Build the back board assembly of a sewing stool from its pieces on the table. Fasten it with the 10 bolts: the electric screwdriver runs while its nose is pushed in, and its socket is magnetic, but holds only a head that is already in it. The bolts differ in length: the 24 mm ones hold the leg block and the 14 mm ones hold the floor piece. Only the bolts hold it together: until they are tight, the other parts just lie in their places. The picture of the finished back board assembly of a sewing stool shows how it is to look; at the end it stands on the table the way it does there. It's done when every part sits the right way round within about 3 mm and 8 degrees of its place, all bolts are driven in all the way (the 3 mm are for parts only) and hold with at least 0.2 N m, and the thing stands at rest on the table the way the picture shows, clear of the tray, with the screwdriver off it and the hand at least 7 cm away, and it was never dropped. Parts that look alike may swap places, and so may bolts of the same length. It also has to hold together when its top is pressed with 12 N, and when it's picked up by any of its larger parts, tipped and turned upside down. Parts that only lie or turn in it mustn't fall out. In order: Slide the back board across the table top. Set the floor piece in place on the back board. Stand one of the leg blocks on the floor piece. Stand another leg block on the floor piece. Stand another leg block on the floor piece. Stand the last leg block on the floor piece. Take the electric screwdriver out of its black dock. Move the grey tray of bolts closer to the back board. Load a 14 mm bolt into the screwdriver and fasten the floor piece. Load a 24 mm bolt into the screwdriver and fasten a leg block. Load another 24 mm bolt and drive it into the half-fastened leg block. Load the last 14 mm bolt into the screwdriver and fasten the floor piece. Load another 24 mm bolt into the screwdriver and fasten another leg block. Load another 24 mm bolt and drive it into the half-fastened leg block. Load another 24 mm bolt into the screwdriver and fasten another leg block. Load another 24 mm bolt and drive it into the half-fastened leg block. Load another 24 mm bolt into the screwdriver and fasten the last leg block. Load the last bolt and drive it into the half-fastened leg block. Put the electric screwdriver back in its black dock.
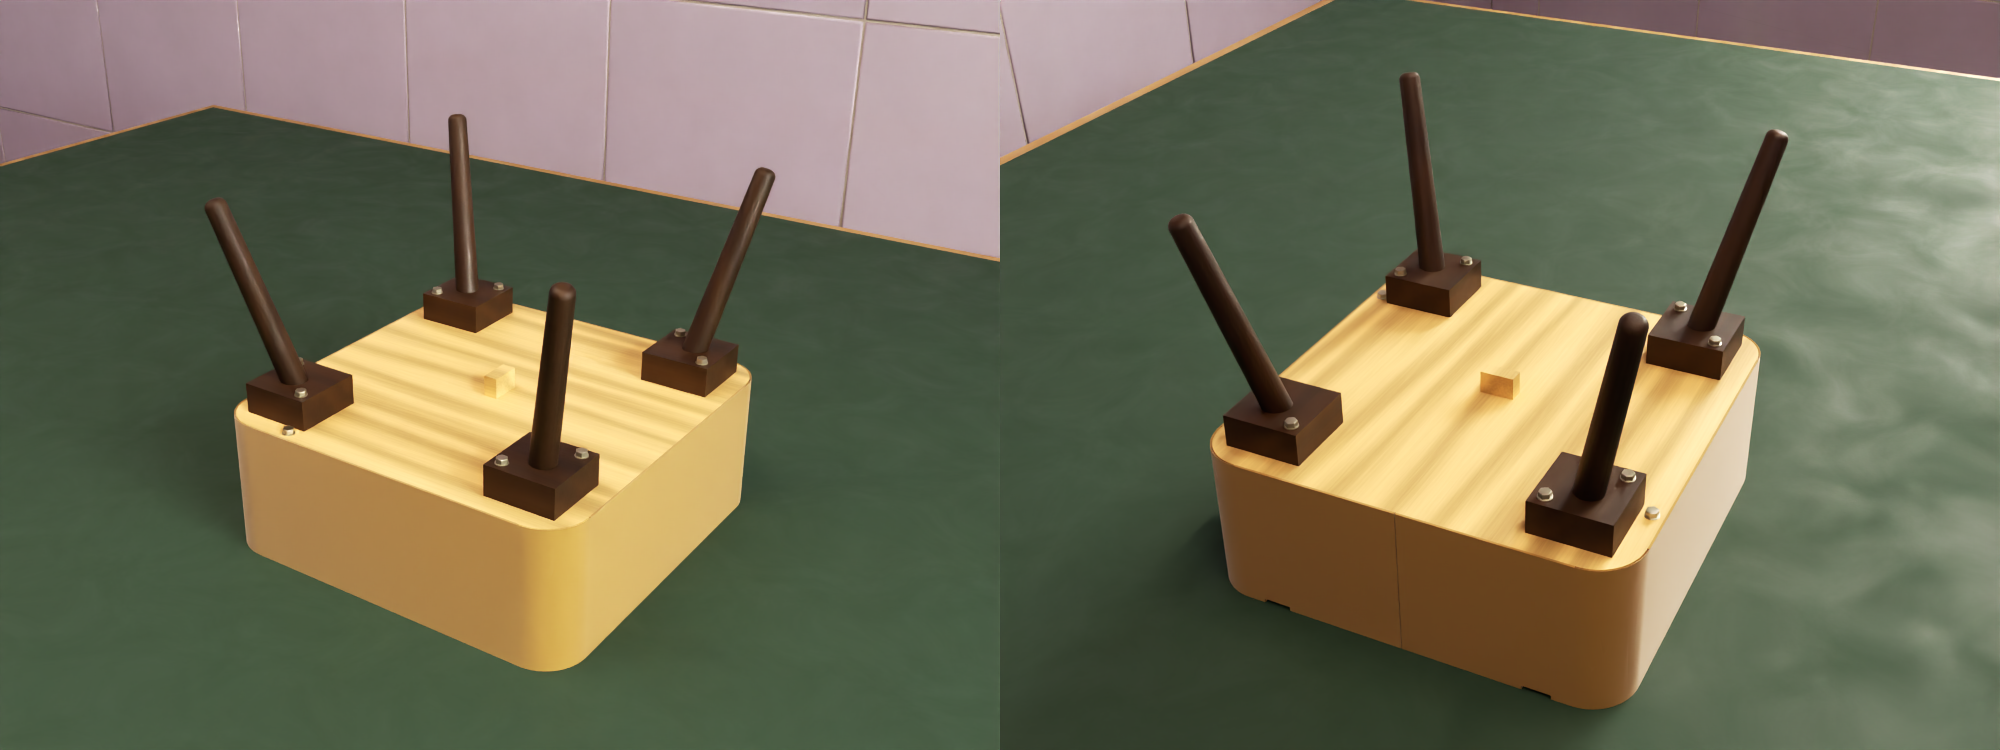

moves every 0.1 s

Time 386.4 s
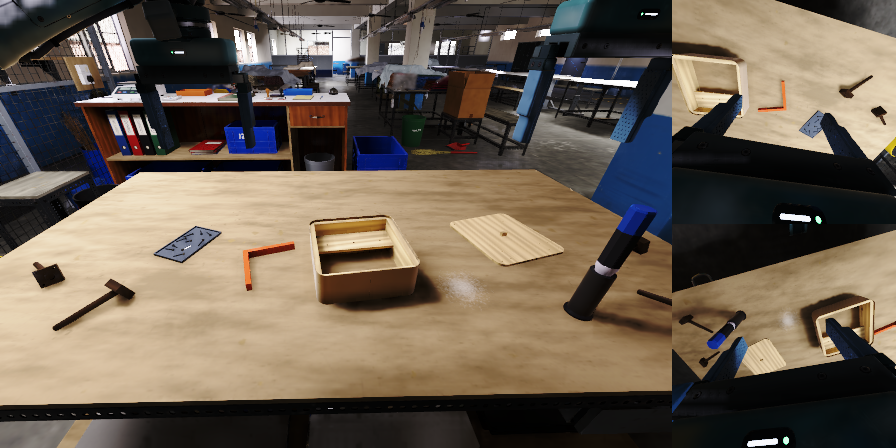C531 R568522338498600503400498498110e605500278 L460535351500600504400500500110e417506297 E499531

hold
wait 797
R500498500 L500498500
R500492500e500492500 L500492500e500492500
R500485500e500485500 L500485500e499485500
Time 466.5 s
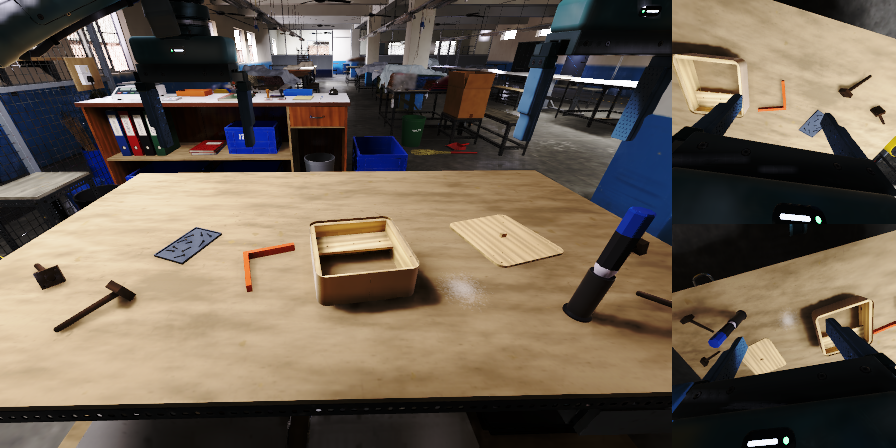C531 R568521338498600503400498498110e605501278 L460534351500600504400500500110e417507297 E499531

R500480500e501479500 L500480500e499479500
R500476500e501475500 L500476500e499475500
R500471500e501470500 L500471500e499470500
R500468500e501467500 L500468500e499467501
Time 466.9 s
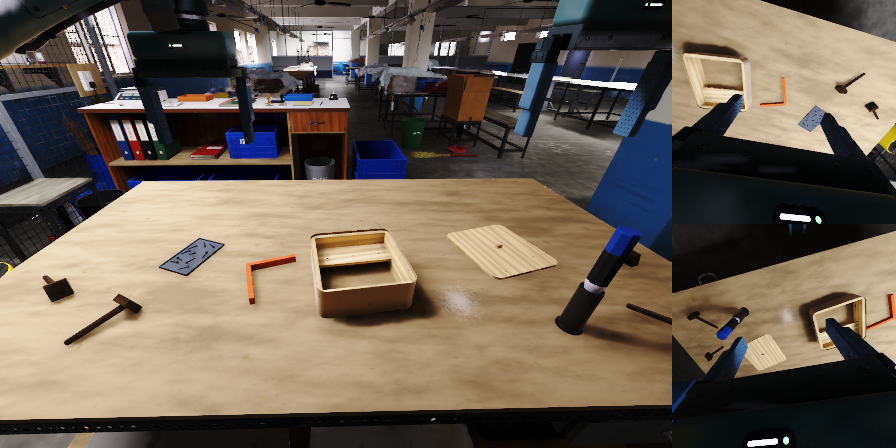C531 R568520338498600503400498498110e604500278 L460532351500600504400500500110e418506296 E499531

R500467500e503465501 L500467500e497466502
R500467500e505464502 L500467500e495465503
R500468500e508464503 L500469500e492465505
R500472500e510466504 L501472501e491467506
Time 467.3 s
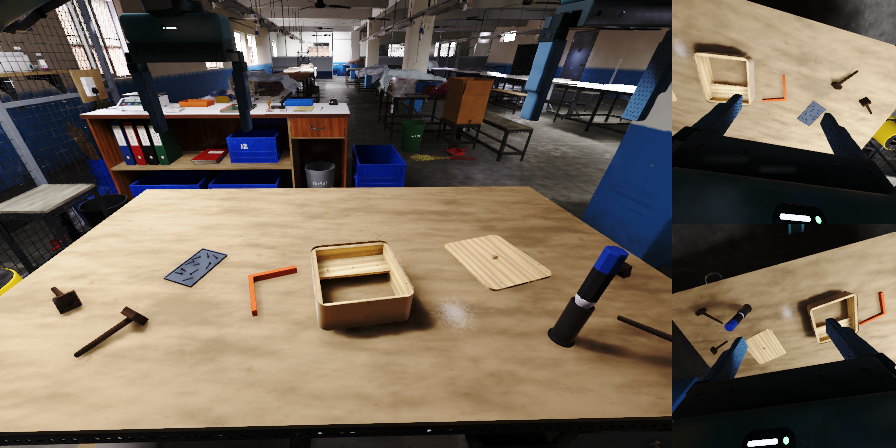C531 R568515338498600504400498498110e602497277 L459528351500600504400500500110e420503295 E499531

R499477500e512470505 L501476501e489471507
R499482501e513474505 L501482501e488476508
R500489501e513481505 L500489501e488483508
Re512489504 L500495501e489490507
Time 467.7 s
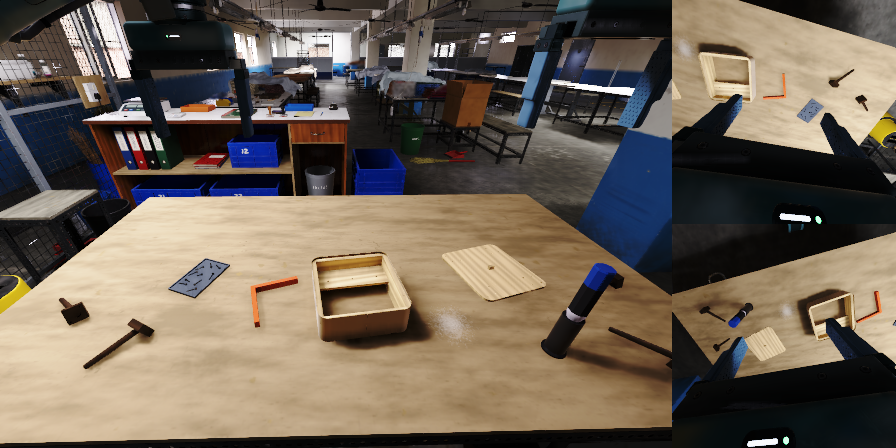C531 R568519338498600503400498498110e603498278 L460532351500600504400500500110e419504296 E499531

hold
R500500500
hold
L500499500
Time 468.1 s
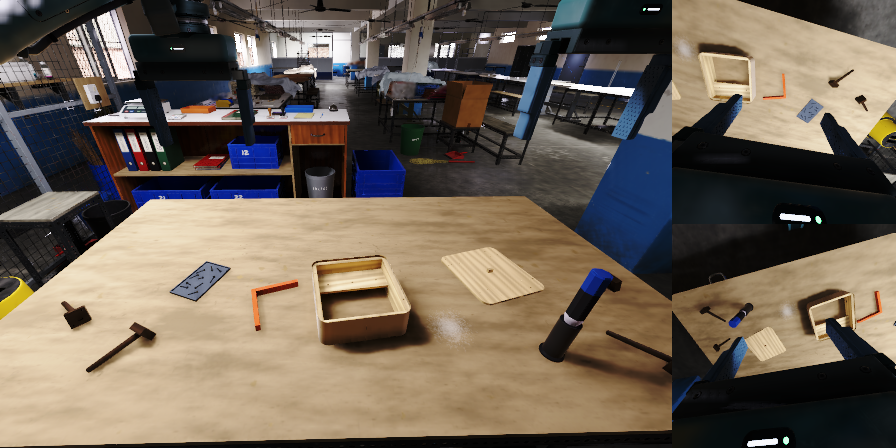C531 R568521338498600503400498498110e604499278 L460534351500600504400500500110e418505296 E499531

hold
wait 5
R499501501500501500460
R498505502500503500460
R495512504500507500460e499497498
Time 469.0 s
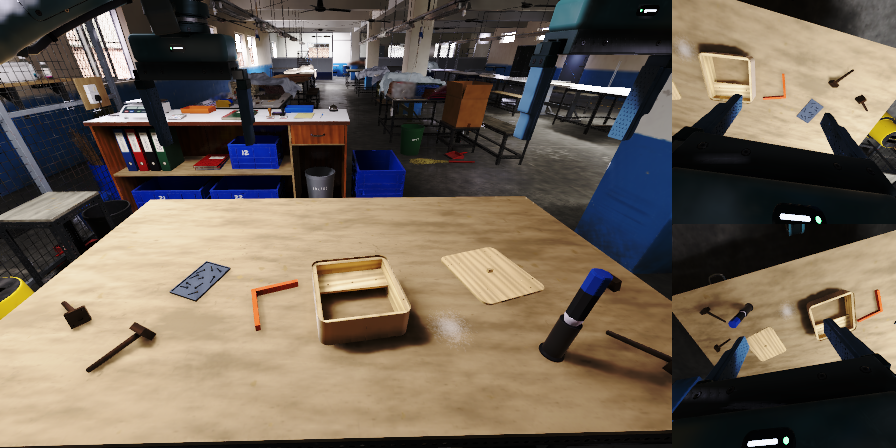C531 R568522338498600503400498500100e604499278 L460534351500600504400500500110e418505296 E499531

R491521508500514500460
R487529512500520500460e496500504
R484537515500525500460
R482540517500528500463
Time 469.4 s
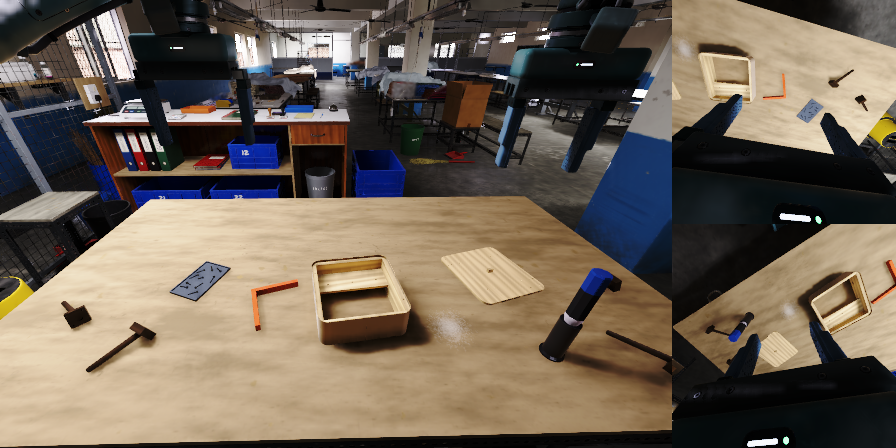C531 R563534343500600503404499529064e603499280 L460533351500600504400500500110e418505296 E499531

R482541518500529500500
R482542518500530500500
R481542519501529501500
R481542520501529500500
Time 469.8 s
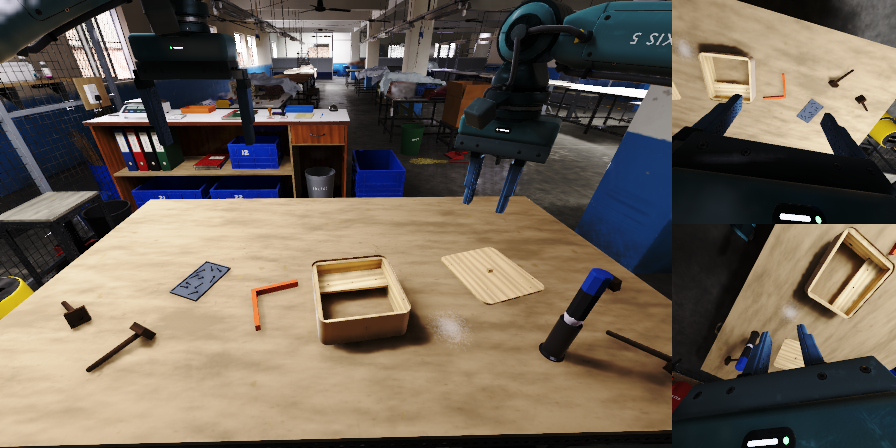C531 R556552351501600503426499567036e599503287 L460533351500600504400500500110e418505296 E499531

R481541519500529500500
R481541518500529500500
R481542518501529500500
R481543517501529500500
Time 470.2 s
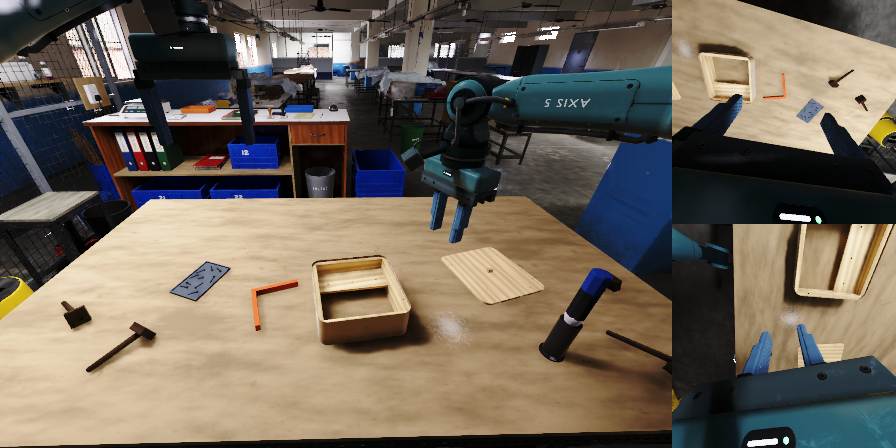C531 R549571359503600502462499592036e591508296 L460533351500600504400500500110e418505296 E499531

R481542517501529501500e479513518
R482542517501529501500
R482542518501529500500
R482544518500530500500
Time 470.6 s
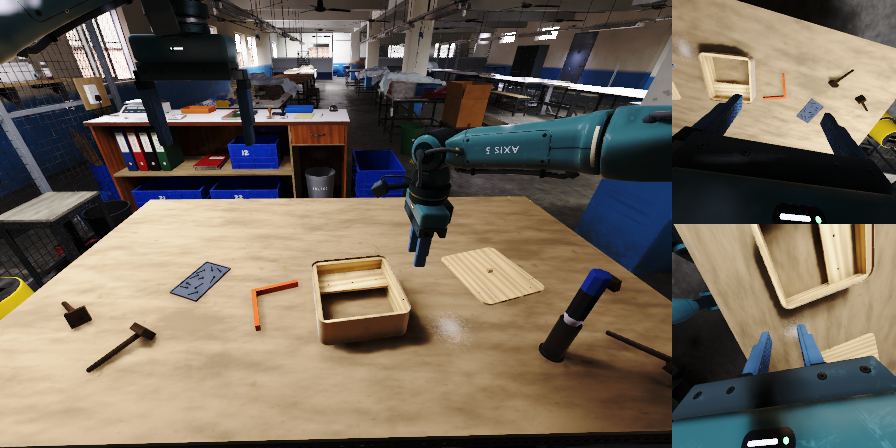C531 R542590365503600501505498600036e581516304 L460534351500600504400500500110e418505296 E499531

R482544518500529500500e477533517
R483542518501528500500
R485538516501526500500
R487530513501522500500
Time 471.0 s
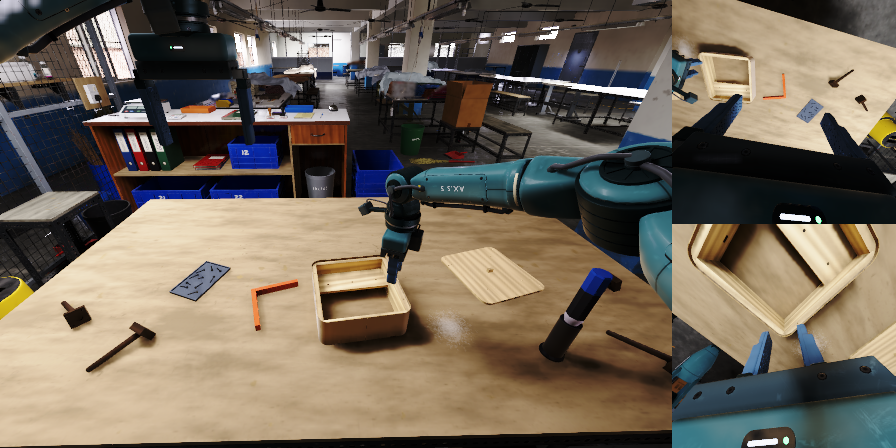C531 R535608371503600500546499589036e570529311 L460533351500600504400500500110e418505296 E499531

R490521509501515500500
R494512506500509500500
R498505503500504500500
R499501501
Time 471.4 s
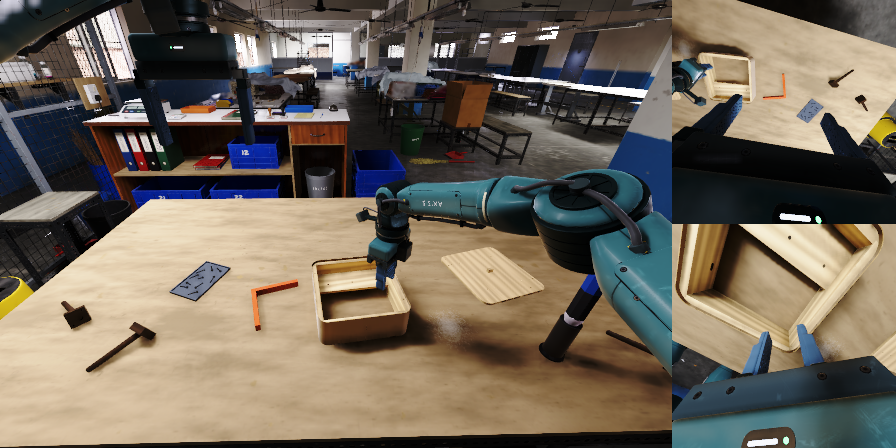C531 R532615374503600499560499580036e564535312 L460533351500600504400500500110e418505296 E499531

hold
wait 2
B500499501
B499495505
B499490511
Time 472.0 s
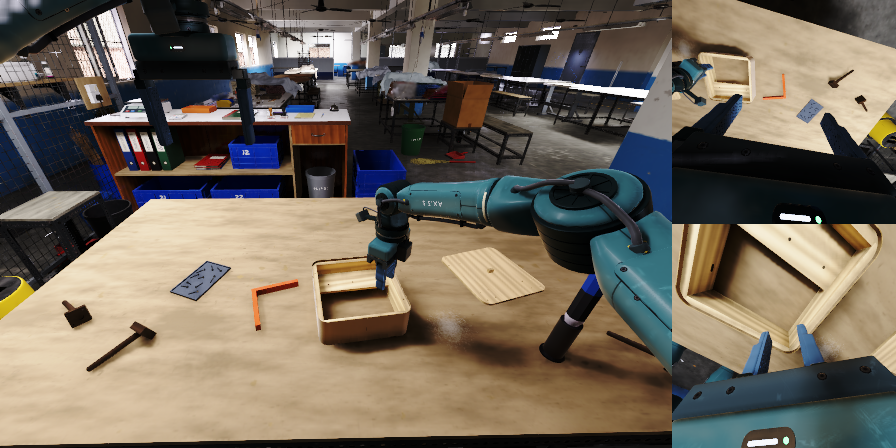C531 R532614374504600499560498580036e564535312 L460534351500600504400500500110e418505296 E499531

B498484516
B498479521
B497475526
B497471530
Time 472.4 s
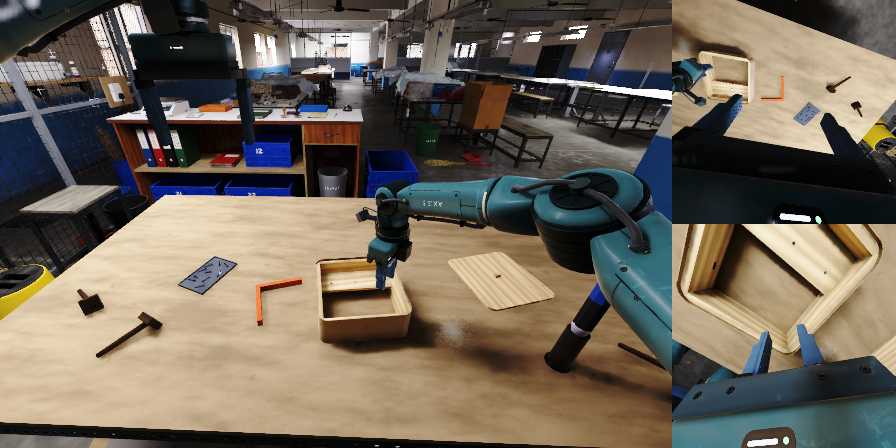C531 R532614374504600499560498580036e564535312 L460533351500600504400500500110e418505296 E499531

B497468533
B497466535
B496465537
B496464538
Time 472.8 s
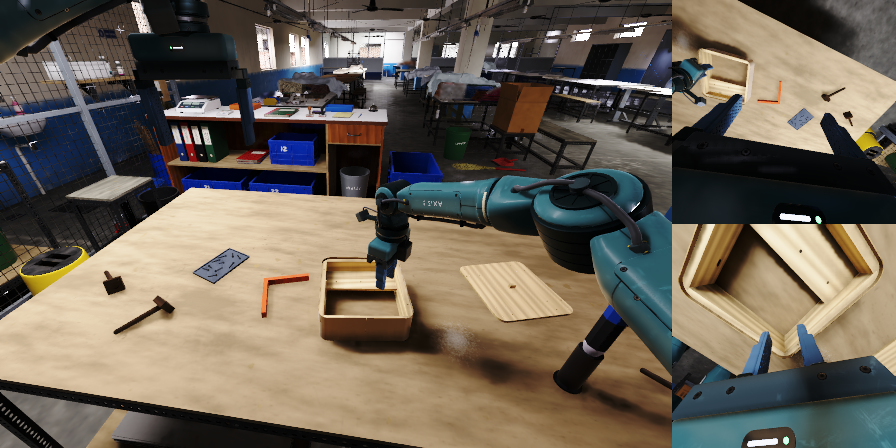C531 R531614374504600499560498580036e564535312 L460533351500600504400500500110e418505296 E499531

B497464538
B497465536
B497466534
B497469532
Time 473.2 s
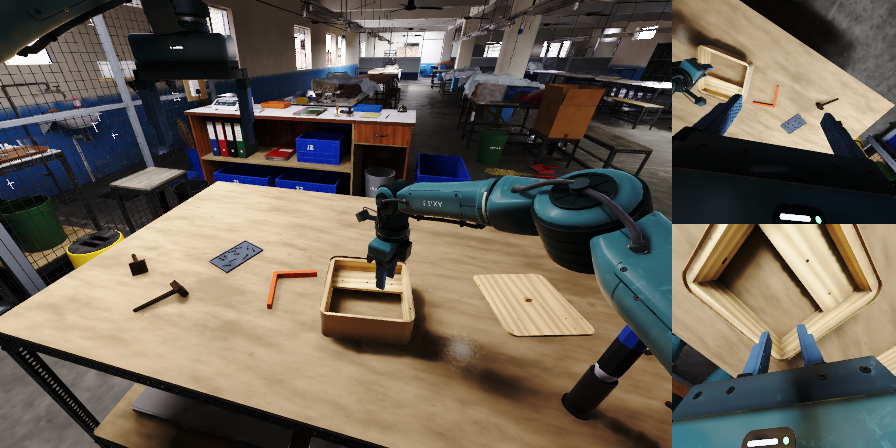C531 R531614374504600499560498580036e564535312 L460533351500600504400500500110e418505296 E499531

B497472529
B497477525
B498481520
B499486515
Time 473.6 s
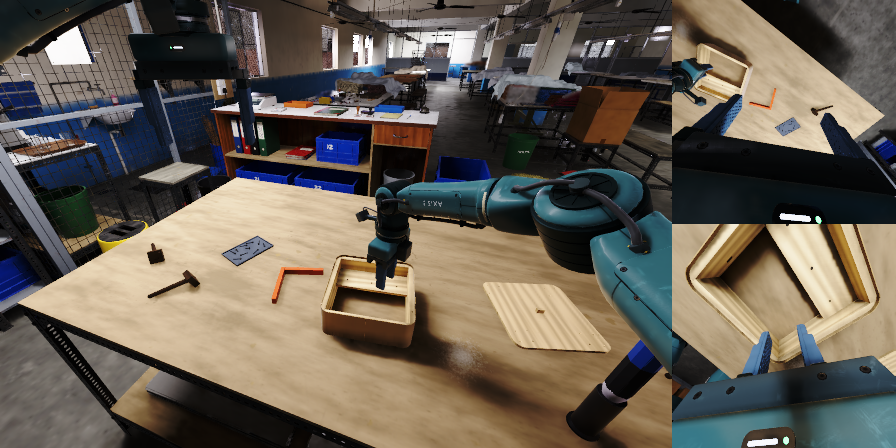C531 R531614374503600499560498580036e564535312 L460533351500600504400500500110e418505296 E499531

B499491510
B499496505
L499500500 B498497504
B496493508
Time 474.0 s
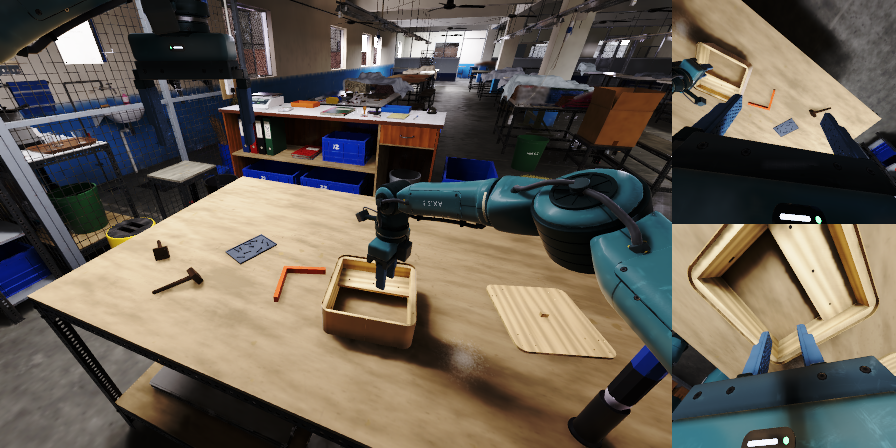C531 R532614374504600499560498580036e564535312 L460533351500600504400500500110e418505296 E499531

B493486516
B489480523
B486475529
B485471534
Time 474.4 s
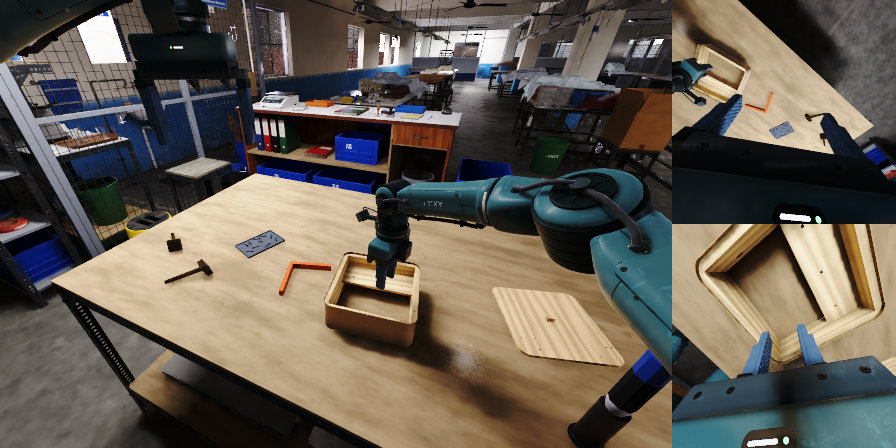C531 R532614374504600499560498580036e564535312 L460533351500600504400500500110e418505296 E499531

B484468539
B482466541
B481464543
B481464543
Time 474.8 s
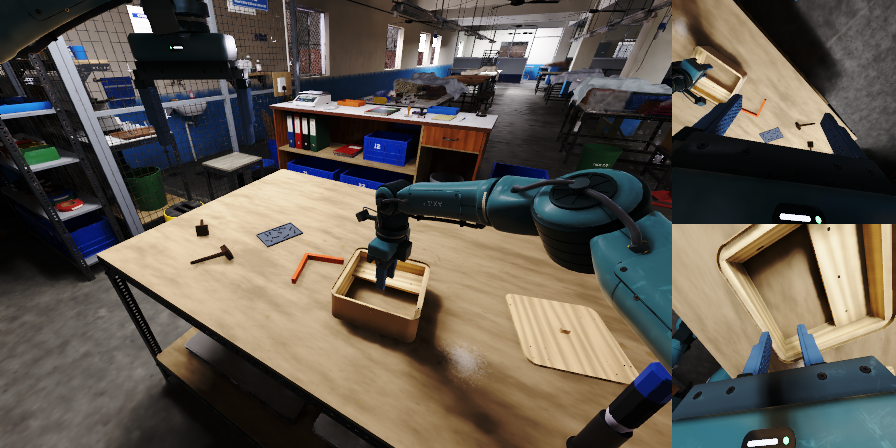C531 R532614374504600499560498580036e564535312 L460533351500600504400500500110e418505296 E499531

B482465543
B482466541
B484469538
B485472534
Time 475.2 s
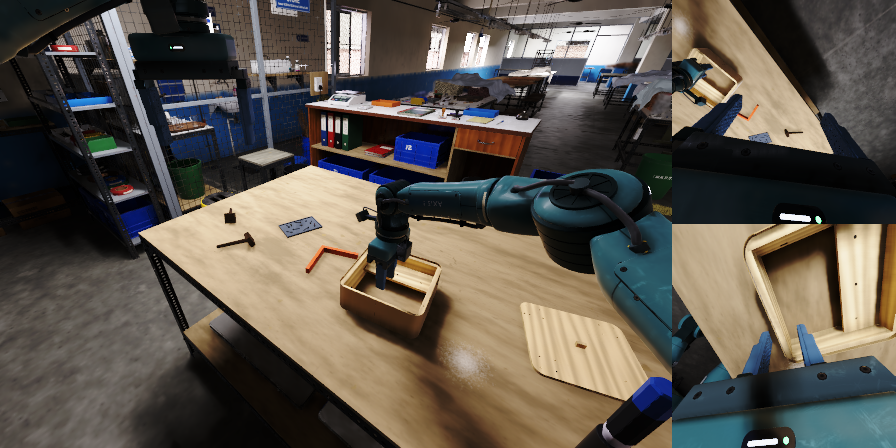C531 R531614374504600499560498580036e564535313 L460533351500600504400500500110e418505297 E499531

B488477528
B490482522
B493487516
B496493509
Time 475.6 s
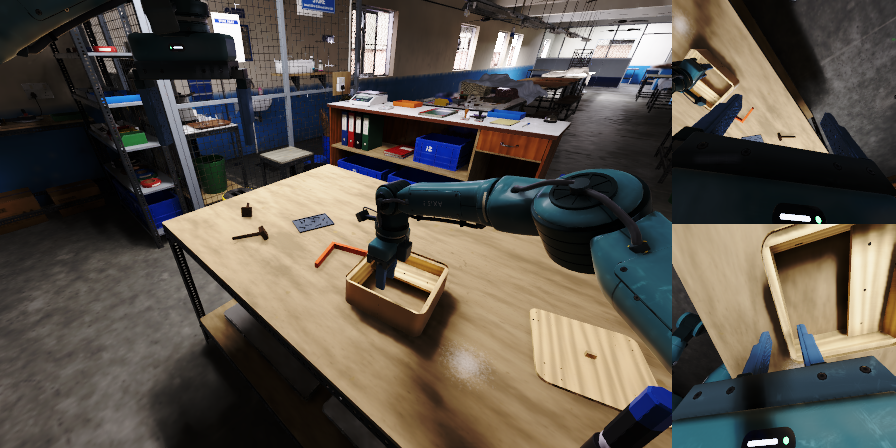C531 R531614374503600499560498580036e564535313 L460533351500600504400500500110e418505297 E499531

hold
hold
hold
hold
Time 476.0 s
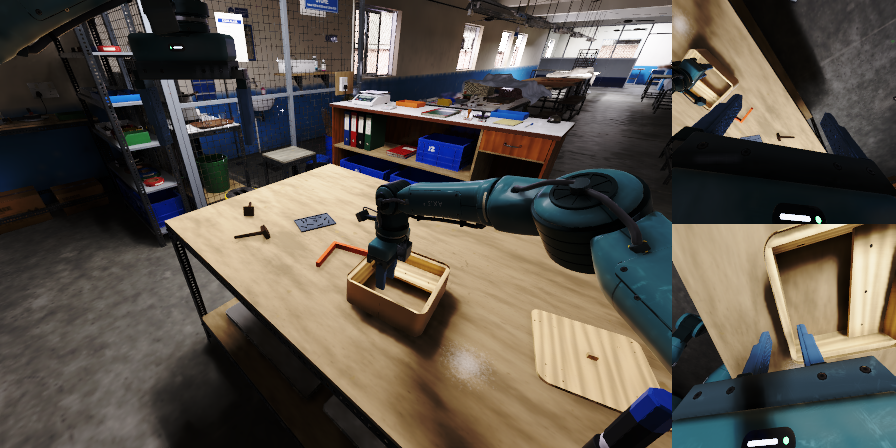C531 R532614374503600499560498580036e564535312 L460533351500600504400500500110e418505296 E499531

hold
hold
hold
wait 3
E501505
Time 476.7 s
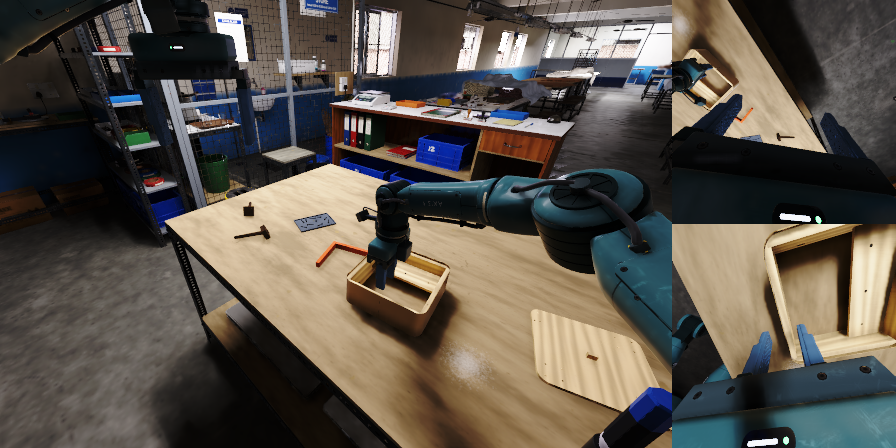C531 R532614374503600499560498580036e564535312 L460533351500600504400500500110e418505296 E499531

E502520
E504538
E505545
E504535
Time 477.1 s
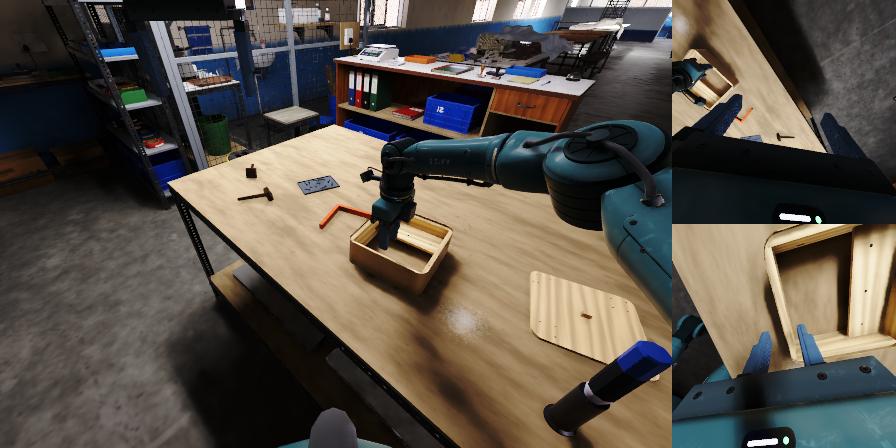C539 R534611375503600499561498579036e565532313 L462530353500600504400500502110e419502299 E500540

hold
hold
hold
hold
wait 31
